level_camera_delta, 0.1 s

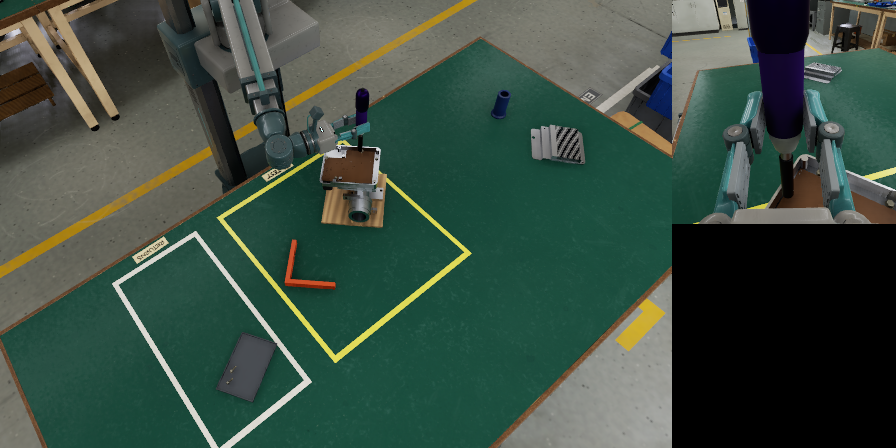R 21 950 932, 92 -1 40, 40 -1 -92, 29. Base. Camera 1185, -4 84 55, 100 5 0

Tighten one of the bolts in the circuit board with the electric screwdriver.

R500501500500500501471
